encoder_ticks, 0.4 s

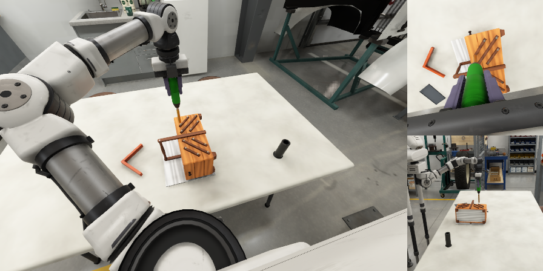R joints -42 113 83 89 67 96 -48, 763 -55 339, 0 0 -100, -2 -100 0, 32. Torso joints 641. Base. Head -16 49. Camera 245 -21 670, 63 -18 -76, -27 -96 0
1568,3337,2995,3061,2807,3146,1496,32,641,0,0,2048,1868,2607

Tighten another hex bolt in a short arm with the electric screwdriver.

1557,3343,2985,3078,2799,3148,1486,23,642,0,0,2048,1868,2607
